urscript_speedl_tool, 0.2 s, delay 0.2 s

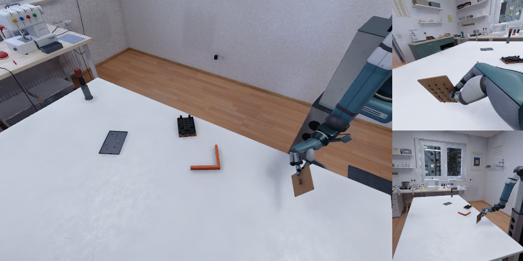R 391 648 429, -16 67 -73, -98 -3 19, 0, tips 16 39 124, 17 48 124, 6 45 63. Base. Camera 780, 1 71 70, 100 -2 0

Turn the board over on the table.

speedl(in_tool([-0.015, -0.047, -0.031, -0.17, -0.23, -0.66]), a=5)
rq_move(255)
set_thumb([0.000, 0.000, 0.000])
set_index([0.000, 0.000, 0.000])
set_middle([0.000, 0.000, 0.000])
set_base([0.000, 0.000, 0.00])
